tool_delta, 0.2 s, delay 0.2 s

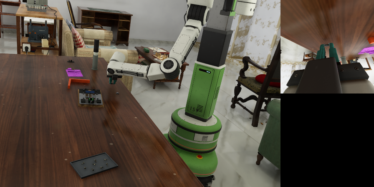R -104 597 1700, -11 82 56, -98 0 -20, 16. Base. Camera 629, 5 36 93, 99 -13 0

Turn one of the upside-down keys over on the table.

R490500505499556500484 B500500500
